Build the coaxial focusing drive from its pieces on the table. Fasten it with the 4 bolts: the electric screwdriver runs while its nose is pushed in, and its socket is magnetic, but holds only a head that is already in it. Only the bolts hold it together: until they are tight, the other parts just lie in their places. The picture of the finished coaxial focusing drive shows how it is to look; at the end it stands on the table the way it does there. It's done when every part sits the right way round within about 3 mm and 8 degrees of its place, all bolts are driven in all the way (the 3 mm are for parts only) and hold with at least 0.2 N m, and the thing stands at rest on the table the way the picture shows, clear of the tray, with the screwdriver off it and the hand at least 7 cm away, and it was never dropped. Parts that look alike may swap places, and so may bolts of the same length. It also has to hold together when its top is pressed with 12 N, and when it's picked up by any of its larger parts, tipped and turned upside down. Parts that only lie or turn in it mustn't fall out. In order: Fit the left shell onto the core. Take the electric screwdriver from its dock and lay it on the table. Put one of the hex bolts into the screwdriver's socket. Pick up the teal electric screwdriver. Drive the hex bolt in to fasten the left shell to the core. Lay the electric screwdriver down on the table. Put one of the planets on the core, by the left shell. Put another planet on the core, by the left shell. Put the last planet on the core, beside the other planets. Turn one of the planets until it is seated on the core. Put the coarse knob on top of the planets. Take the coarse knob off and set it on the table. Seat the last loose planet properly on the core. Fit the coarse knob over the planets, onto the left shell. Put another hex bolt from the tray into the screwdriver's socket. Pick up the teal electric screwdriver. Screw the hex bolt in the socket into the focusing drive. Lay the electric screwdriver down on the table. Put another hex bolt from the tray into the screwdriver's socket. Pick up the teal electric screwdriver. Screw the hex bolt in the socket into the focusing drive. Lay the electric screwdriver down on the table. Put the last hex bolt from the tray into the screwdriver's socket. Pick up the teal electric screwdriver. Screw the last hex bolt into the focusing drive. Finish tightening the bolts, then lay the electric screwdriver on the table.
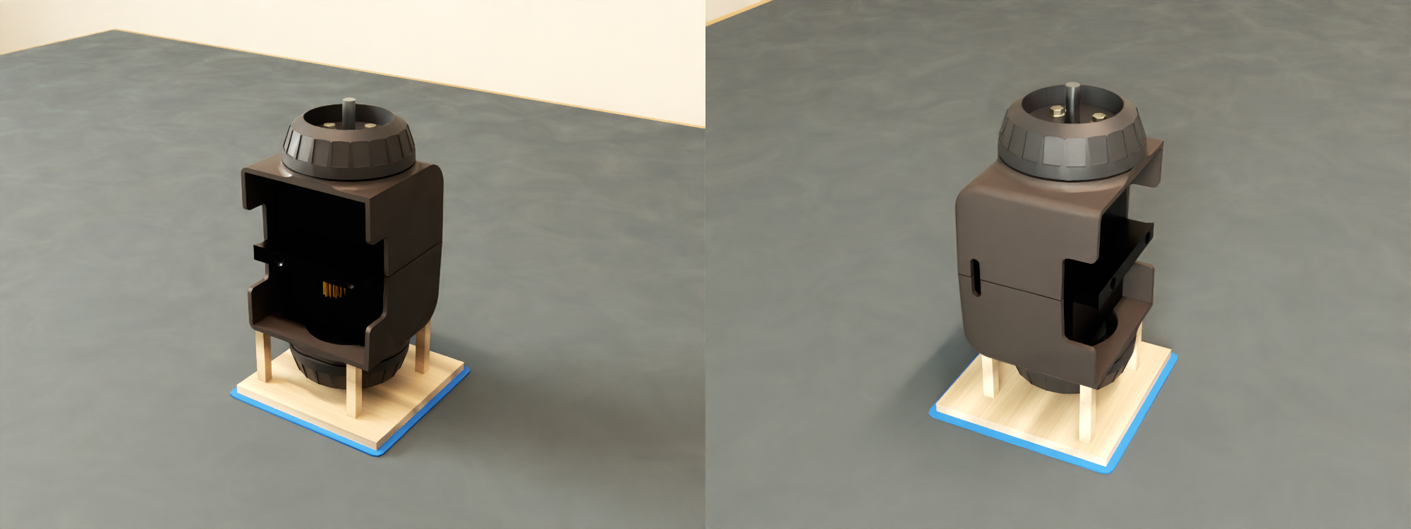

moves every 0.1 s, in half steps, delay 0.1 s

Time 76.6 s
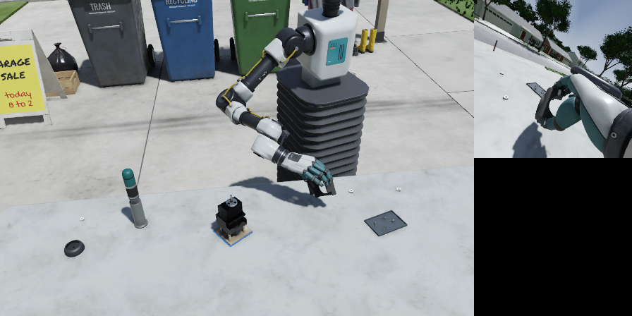C535 R561724524557580482563444446071t515507625i521592626m504593625r487592621l472589609e488694618

R468498492533516483500
R465500491533518483500
R466500493535518482500
R466502493533518480500
R468502494533516480500
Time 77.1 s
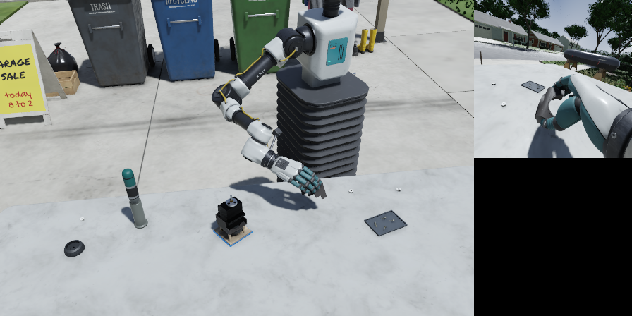C535 R553724522567574495545454424071t515507625i521592626m504593625r487592621l472589609e484689617

R468504494532516481500
R466504493533518483500i499482500
R466506493533518483500
R466508493533518483500
R468510494535516482500
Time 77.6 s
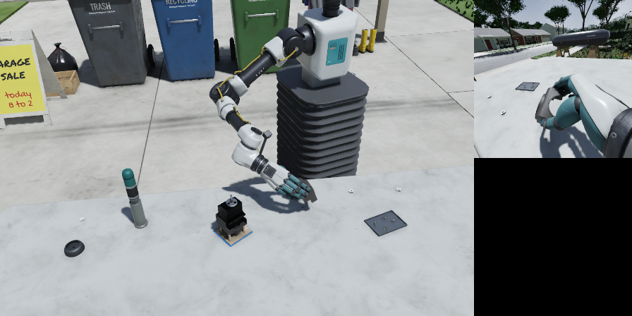C535 R545726521578563504527472408071t515507625i521592626m504593625r487592621l472589609e483686617

R468512494535516482500
R471514495532516481500
R473518495527516486500
R479524498522512488500
R486530499514508492500
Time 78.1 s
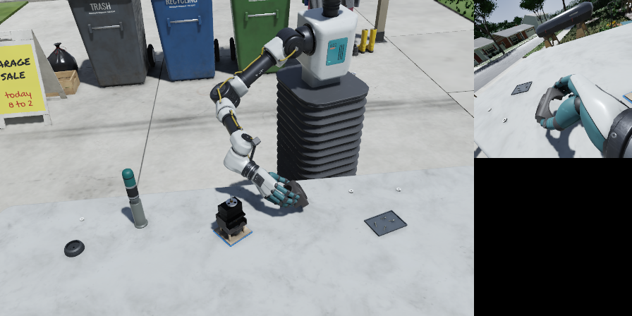C535 R538729519587549508512495401071t515507625i520592626m504593625r487592621l472589609e483686616

R493534501509504495500
R499532501
R501522501
hold
hold
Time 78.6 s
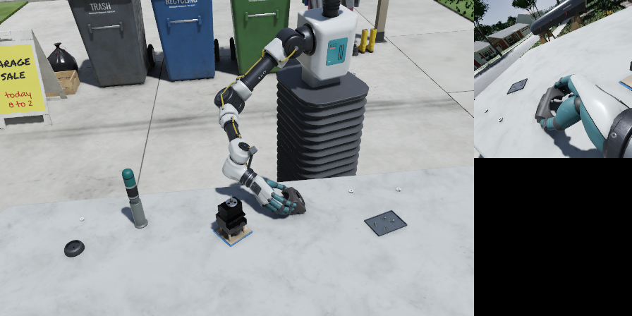C535 R537737519589546508509500400071t515507625i520592626m504593625r487592621l472589609e487692616

hold
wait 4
R501498501
R501500501i500482500
R501502501
R500504503
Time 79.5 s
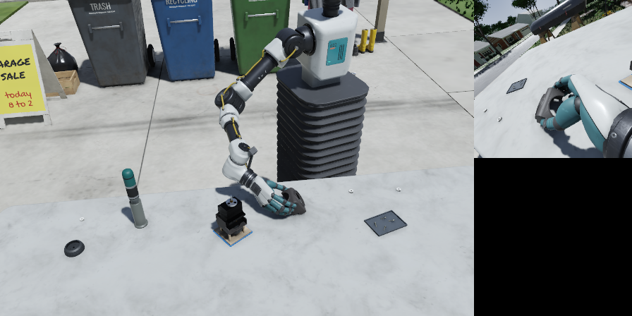C535 R537737519589546508509500400071t515507625i521592626m504593625r487592621l472589609e487692616

R500504503m500489500
R501496501
hold
hold
hold
